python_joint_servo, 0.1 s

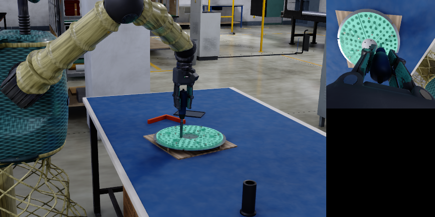R joints 133 31 48 111 -58 -67 -40, 669 -100 184, -3 0 -100, -99 -15 3, 34. Torso joints 513. Base. Camera 370 -1765 646, 12 95 -27, 99 -13 0
arm.servo_j([2.324, 0.540, 0.846, 1.937, -1.005, -1.161, -0.697])
arm.gripper.move(0.034)
torso.move(0.513)
base.move(0.000, 0.000, 0.000)

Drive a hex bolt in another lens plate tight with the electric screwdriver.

arm.servo_j([2.336, 0.556, 0.844, 1.967, -1.029, -1.138, -0.676])
arm.gripper.move(0.024)
